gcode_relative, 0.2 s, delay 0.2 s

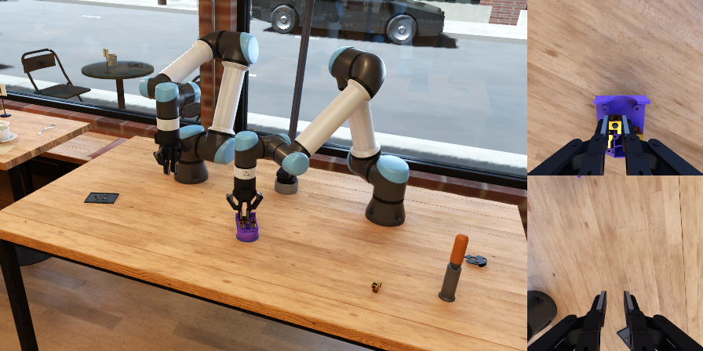R 384 -325 961, 1 0 -100, 97 -23 1, 24. L 368 -43 831, 0 0 -100, -47 88 0, 16. Camera 1699 484 1664, -85 -30 -43, -35 94 4

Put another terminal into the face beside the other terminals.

T2 G91 G1 X0.0 Y0.0 Z0.0 A0.0 B-0.2 C0.0 S30.8
